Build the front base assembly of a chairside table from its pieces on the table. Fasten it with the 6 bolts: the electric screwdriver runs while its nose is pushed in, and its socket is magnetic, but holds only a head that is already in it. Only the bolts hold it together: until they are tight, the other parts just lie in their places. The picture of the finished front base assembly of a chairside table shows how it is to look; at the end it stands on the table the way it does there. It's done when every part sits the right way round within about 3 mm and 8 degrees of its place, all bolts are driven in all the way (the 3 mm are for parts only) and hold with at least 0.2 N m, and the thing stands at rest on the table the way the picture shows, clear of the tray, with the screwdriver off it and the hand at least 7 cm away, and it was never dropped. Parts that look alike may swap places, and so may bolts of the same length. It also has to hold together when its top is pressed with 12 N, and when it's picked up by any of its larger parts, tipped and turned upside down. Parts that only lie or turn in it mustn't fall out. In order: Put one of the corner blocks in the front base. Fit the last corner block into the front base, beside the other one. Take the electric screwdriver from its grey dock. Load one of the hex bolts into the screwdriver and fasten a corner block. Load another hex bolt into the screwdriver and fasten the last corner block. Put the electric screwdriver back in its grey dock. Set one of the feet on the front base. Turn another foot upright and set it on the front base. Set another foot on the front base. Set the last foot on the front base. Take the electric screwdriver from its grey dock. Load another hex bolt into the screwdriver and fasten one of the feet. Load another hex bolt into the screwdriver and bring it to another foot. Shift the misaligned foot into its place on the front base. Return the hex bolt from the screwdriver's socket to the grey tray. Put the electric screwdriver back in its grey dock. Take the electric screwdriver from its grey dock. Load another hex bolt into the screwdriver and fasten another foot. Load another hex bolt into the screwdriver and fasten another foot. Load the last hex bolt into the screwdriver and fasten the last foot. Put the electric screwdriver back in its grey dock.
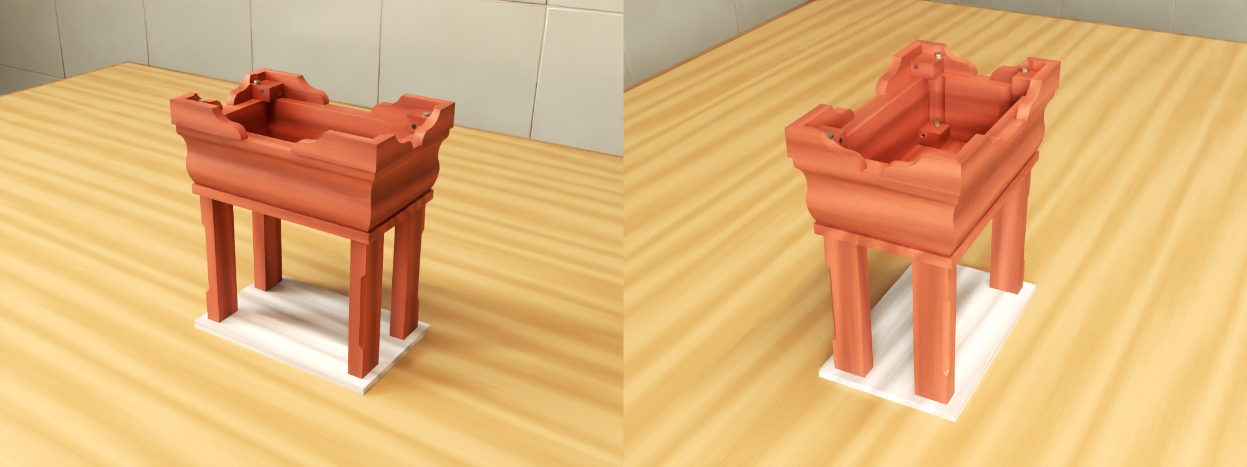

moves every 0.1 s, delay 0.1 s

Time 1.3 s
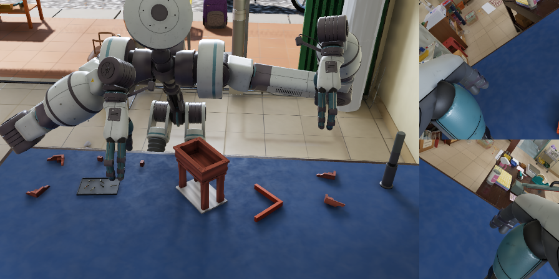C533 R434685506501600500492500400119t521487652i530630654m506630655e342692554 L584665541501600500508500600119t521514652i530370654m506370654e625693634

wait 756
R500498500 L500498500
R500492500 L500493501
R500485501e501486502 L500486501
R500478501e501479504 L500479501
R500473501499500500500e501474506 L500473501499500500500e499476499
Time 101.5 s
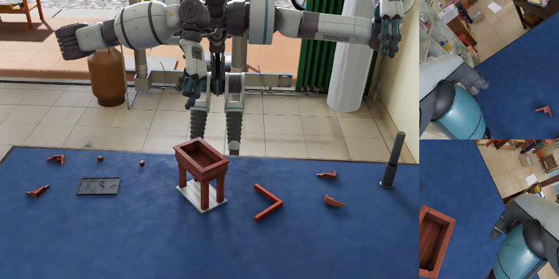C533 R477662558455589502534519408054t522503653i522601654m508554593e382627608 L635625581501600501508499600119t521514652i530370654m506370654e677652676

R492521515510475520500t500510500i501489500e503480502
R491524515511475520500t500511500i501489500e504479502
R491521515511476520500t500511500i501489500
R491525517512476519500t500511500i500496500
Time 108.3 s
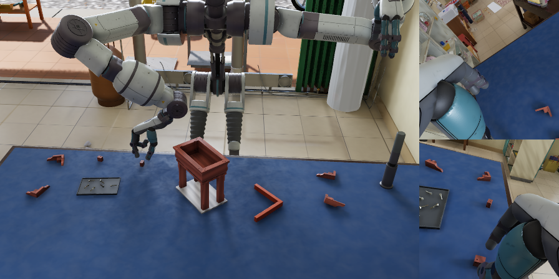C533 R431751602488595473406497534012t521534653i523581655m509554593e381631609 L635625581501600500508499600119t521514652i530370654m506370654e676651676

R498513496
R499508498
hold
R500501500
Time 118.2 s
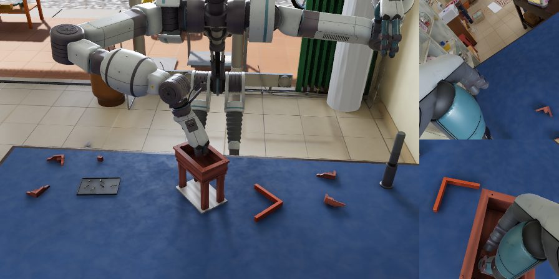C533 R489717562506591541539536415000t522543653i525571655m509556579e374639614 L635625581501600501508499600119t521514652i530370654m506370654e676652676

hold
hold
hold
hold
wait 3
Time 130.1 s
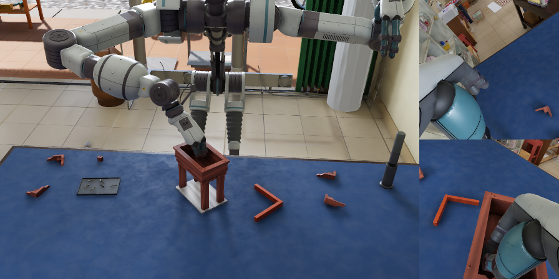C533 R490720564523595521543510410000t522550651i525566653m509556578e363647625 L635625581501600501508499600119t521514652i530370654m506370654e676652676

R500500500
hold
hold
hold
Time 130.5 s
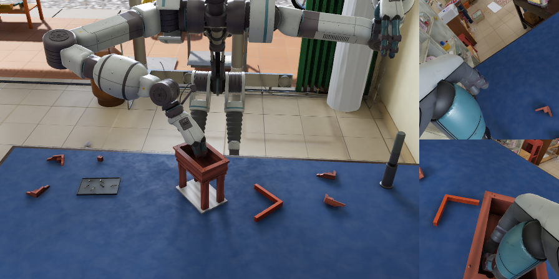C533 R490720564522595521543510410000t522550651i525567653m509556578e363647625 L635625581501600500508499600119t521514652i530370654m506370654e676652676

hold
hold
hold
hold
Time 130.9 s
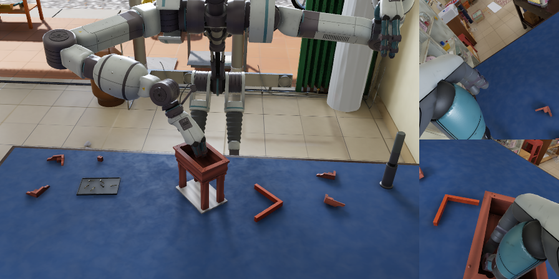C533 R490720564522595521543510410000t522550651i525567653m509556578e363647625 L635625581501600500508499600119t521514652i530370654m506370654e676652676

hold
hold
hold
R500499499
R500493494501500500500
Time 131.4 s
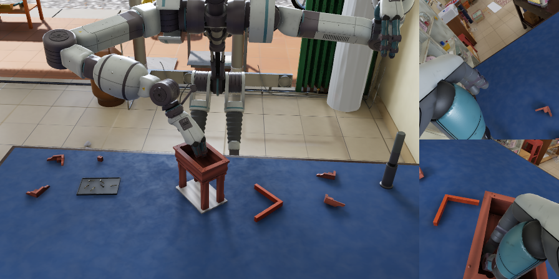C533 R490720564522595521543510410000t522550651i525567653m509556578e363647625 L635625581501600500508499600119t521514652i530370654m506370654e676652676

R499486489502500501500
R497481487503500502500
R495480489504500502500
R494482491
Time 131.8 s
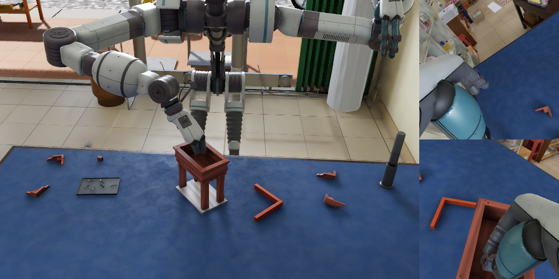C533 R488713560521595525543514411000t522550651i525567653m509556578e364643624 L635625581501600501508499600119t521514652i530370654m506370654e676652676

R495485494502500501500
R497492497
hold
hold
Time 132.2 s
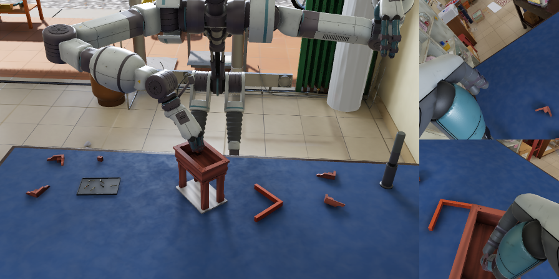C533 R487709558520594527543516411000t522550651i525567653m509556578e365641623 L635625581501600501508499600119t521514652i530370654m506370654e676652676

hold
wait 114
Re500511500
Re499524502
Re500532503
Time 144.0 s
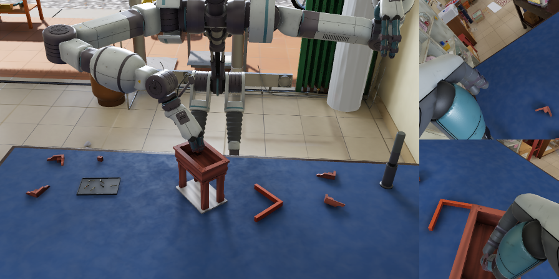C533 R487709558520594527543516411000t522550651i525567653m509556578e364646624 L635625581501600501508499600119t521514652i530370654m506370654e676652676

Re501532503
Re502533503
Re503533503
Re505532503
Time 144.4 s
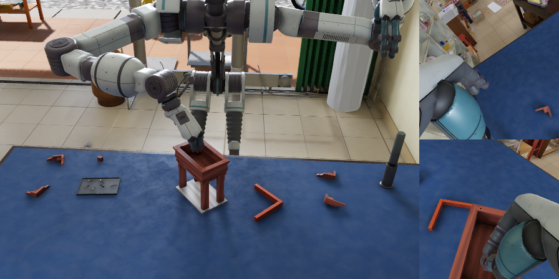C533 R487709558520594527543516411000t522550651i525567653m509556578e365659625 L635625581501600501508499600119t521514652i530370654m506370654e676652676

Re506533503
Re507533503
Re509533503
Re510533503
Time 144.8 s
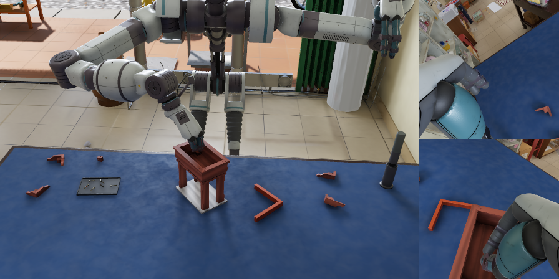C533 R487709558520594527543516411000t522550651i525567653m509556578e367672627 L635625581501600500508499600119t521514652i530370654m506370654e676652676

Re512533503
Re513533503
Re515533503
Re517533503
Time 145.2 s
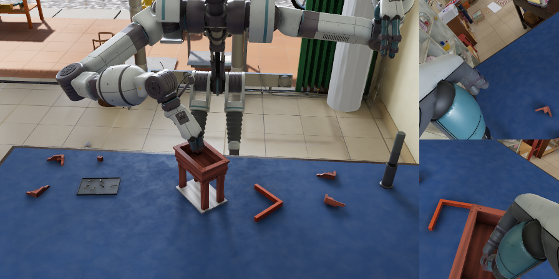C533 R487709558520594527543516411000t522550651i525567653m509556578e372686628 L635625581501600500508500600119t521514652i530370654m506370654e676652676

Re518533503
Re520533503
Re522533503
Re524532503
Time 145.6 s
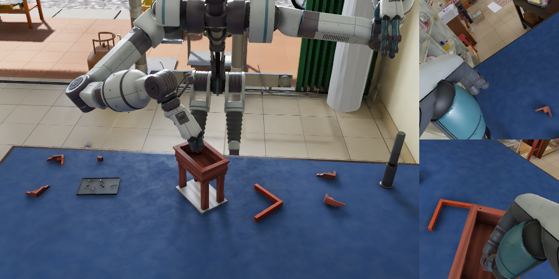C533 R487709558520594527543516411000t522550651i525567653m509556578e380700630 L635625581501600500508499600119t521514652i530370654m506370654e676652676

Re526532503
Re528531503
Re521521502
hold
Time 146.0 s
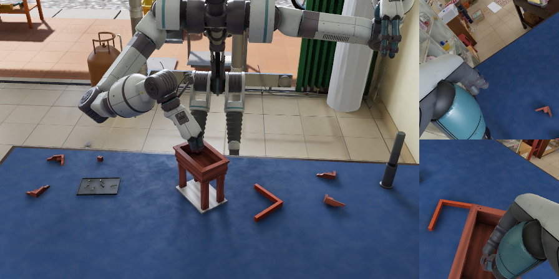C533 R487709558521594527543516411000t522550651i525567653m509556578e390712632 L635625581501600500508499600119t521514652i530370654m506370654e676652676

hold
hold
hold
hold
hold
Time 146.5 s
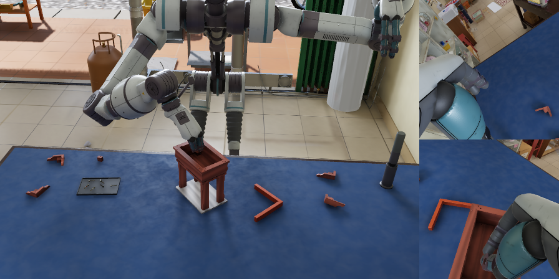C533 R487710558520594527543516411000t522550651i525567653m509556578e390712631 L635625581501600500508499600119t521514652i530370654m506370654e676652676

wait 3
R500499500
R499488500t500499500i500501500m500500502
R497476500500501500500t500491502i499508502m500499505
R484473506500504499500t500486502i498514502m500497510
R469481515500506497500t500487502i498513502m500499507
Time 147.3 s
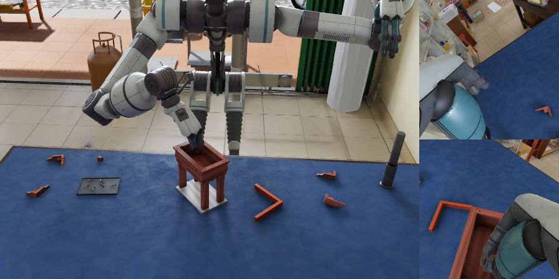C533 R486703558520594526542516410000t522545652i525571654m509555582e389709630 L635625581501600500508499600119t521514652i530370654m506370654e676652676

R455489523499508496500m500500504
R450495526499509496500m500500503
R447498528499510496500m500500503
R446500528499510495500
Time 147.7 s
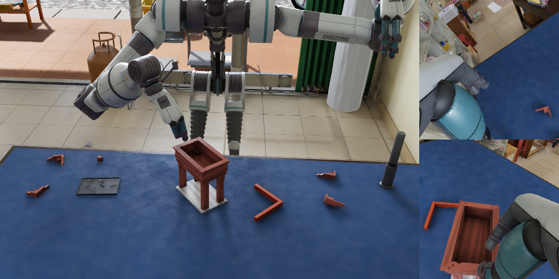C533 R468699567528593522531512406012t522535653i523581655m509554589e373709648 L635625581501600500508500600119t521514652i530370654m506370654e676652676

R446500528499511494500m500500503
R447500527499511494500m500500503
R453501525499511494500e469492565
R459503522499510494500e472486562
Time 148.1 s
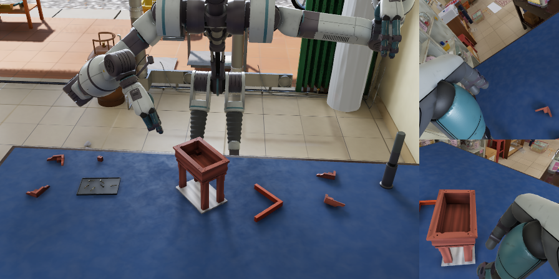C533 R447698579539591514517508402013t522534653i523582655m509554593e357706675 L635625581500600500508500600119t521514652i530370654m506370654e676652676

R463504519499509495500
R464503518499508495500e485491555
R465503518499508494500e504515549
R464502519499509494500e523538543
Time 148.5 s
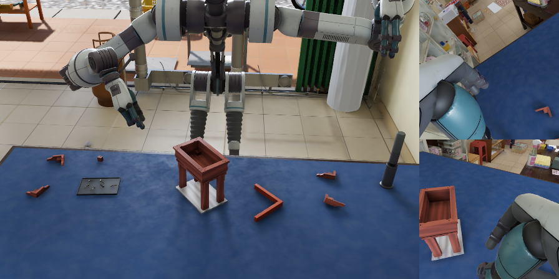C533 R432699586547588506505505400013t522534653i523582655m509554593e352705699 L635625581500600500508500600119t521514652i530370654m506370654e676652676

R458503522499510493500e533545545
R452503524499512492500
R448503527499512491500e529528552
R447504528499512490500
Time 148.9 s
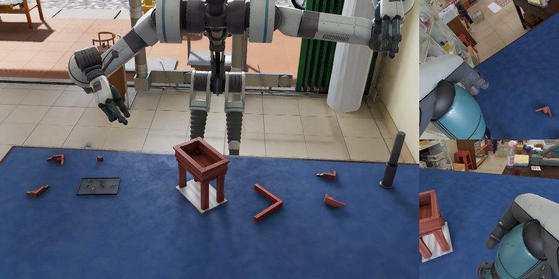C533 R415700595557582496490502401013t522534653i523582655m509554593e365720719 L635625581500600500508500600119t521514652i530370654m506370654e676652676

R449512527498511490500
R453521525498511490500
R459533522498510490500
R465541520499510490500e546525532
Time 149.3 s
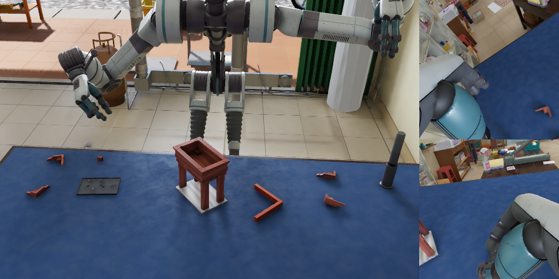C533 R395705606567572483474501403013t522534653i523582655m509554593e380731737 L635625581501600500508500600119t521514652i530370654m506370654e676652676

R471549517499509490500
R475551514498509491500
R476553512498508491500
R477553511498507492500
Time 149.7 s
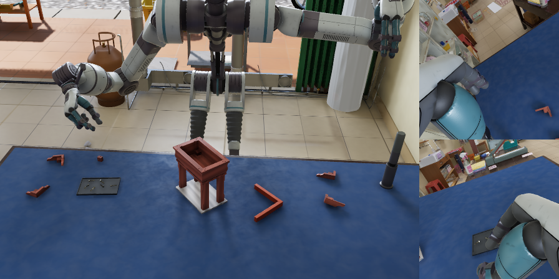C533 R383723613573562471462502408013t522534653i523582655m509554593e399739747 L635625581501600500508500600119t521514652i530370654m506370654e676652676

R479552510499506493500e532514506
R481549508499505494500
R485543505499504495500
R491535502499503496500
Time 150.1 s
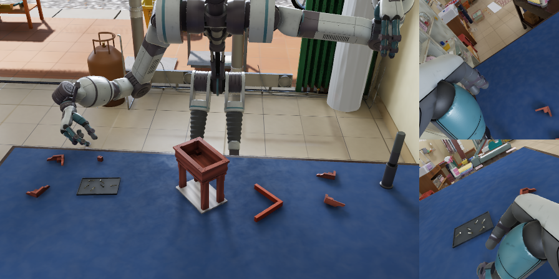C533 R375744616577553464455505411013t522534653i523582655m509554593e410744748 L635625581501600500508500600119t521514652i530370654m506370654e676652676

R502525497500502498500
R509516493
R508507494
hold
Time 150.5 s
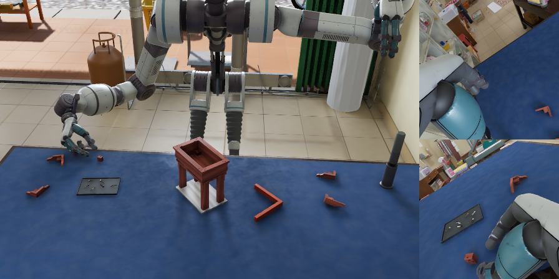C533 R375753615578551462453506412013t522534653i523582655m509554593e413746747 L635625581501600500508499600119t521514652i530370654m506370654e676652676

hold
hold
hold
hold
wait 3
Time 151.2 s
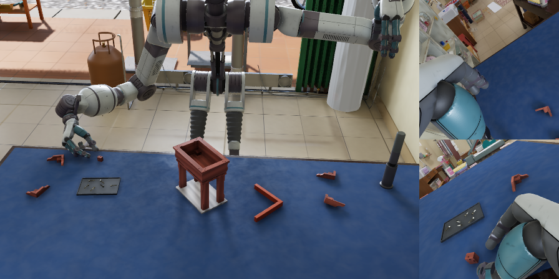C533 R376753615577551462453506412013t522534653i523582655m509554593e413746747 L635625581501600500508499600119t521514652i530370654m506370654e676652676

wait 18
R501500499
R506502496
R511504492
R515505490
R515505490
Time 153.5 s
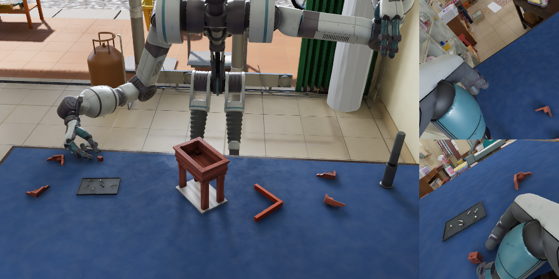C533 R379754612577551463453506412013t522534653i523582655m509554593e415747746 L635625581501600500508499600119t521514652i530370654m506370654e676652676

R513504491
R510504493
R507503496
R504502498
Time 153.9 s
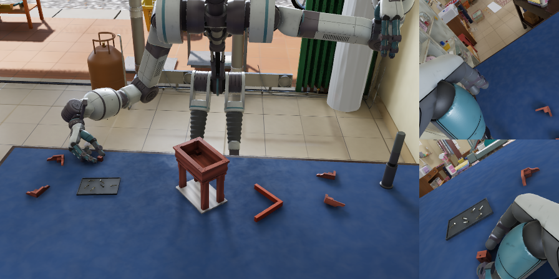C533 R384756609577551462453506412013t522534653i523581655m509554593e417748745 L635625581501600500508499600119t521514652i530370654m506370654e676652676

hold
hold
R502501500500500500500t500504500i501496500
Rt500506500i501495500
R501501500i501494500
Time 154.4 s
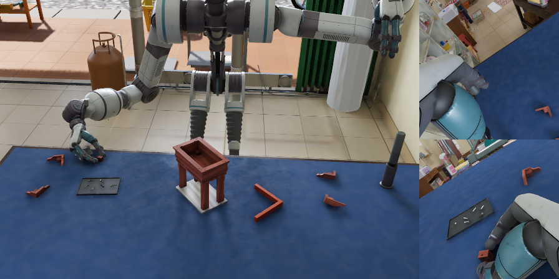C533 R384756609577551462453505412008t522537653i524579655m509554593e418748745 L635625581501600500508499600119t521514652i530370654m506370654e676652676

Rt499505500i500494500
Rt499505500i500495500
Rt499506500i500494500
Rt499506500i501494500
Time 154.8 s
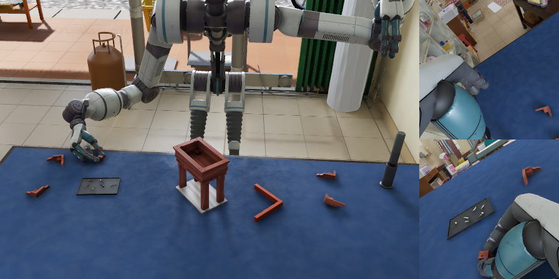C533 R384756609577551462453506412001t522542654i524572655m509554593e417748745 L635625581501600500508499600119t521514652i530370654m506370654e676652676

Rt499503499i500498499
Rt499506498i501495498m500500498
Rt500510496i502492496m500499496
Rt500511496i502490497
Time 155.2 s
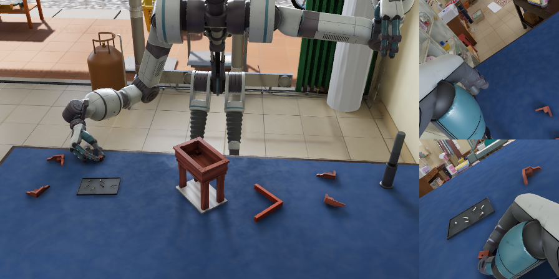C533 R384756609577551462453506412000t522543654i524571655m509554591e417748745 L635625581501600500508499600119t521514652i530370654m506370654e676652676

Rm500500496
R500497500m500500496
R500490500i501491497m500500496
R499484500t501508498m500500496e498500499
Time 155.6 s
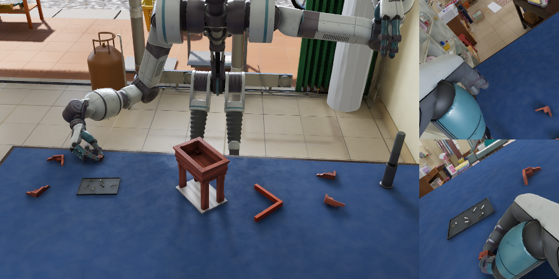C533 R384755609577551462453506412000t521545652i525570655m509553586e417748745 L635625581501600501508499600119t521514652i530370654m506370654e676652676

R499481500t502508498m500500496
R500485500m500500496
Rm500500497
Rm500501497
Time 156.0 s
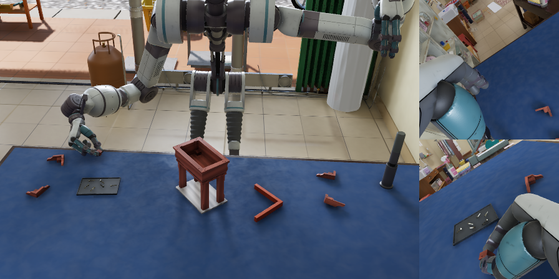C533 R384749609577551462453506412000t521545653i525569655m509553581e416747745 L635625581501600500508499600119t521514652i530370654m506370654e676652676

Rt503509498
Rm500502498
hold
hold
